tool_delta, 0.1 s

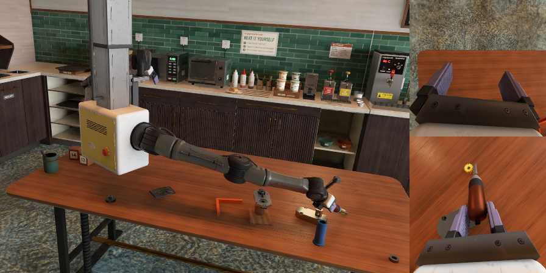R 592 763 1357, 58 69 44, 60 0 -80, 36. L -329 407 2199, 25 82 52, 90 0 -43, 94. Base. Camera 867, 2 33 94, 100 -6 0

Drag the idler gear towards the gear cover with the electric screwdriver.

R505492499503500496464 L501500500 B500500500
